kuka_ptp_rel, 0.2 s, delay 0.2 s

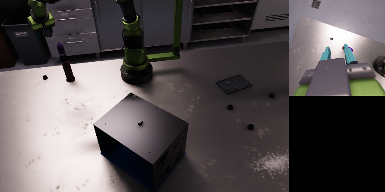R joints 15 14 -72 100 -37 76 49, -12 -405 1039, -44 -23 -87, -49 87 1, 44. Camera 1039 -63 1587, -72 7 -69, 13 99 -4

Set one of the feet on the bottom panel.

PTP_REL {A1 6.65, A2 4.97, A3 3.73, A4 -0.61, A5 6.13, A6 -5.11, A7 -0.78}
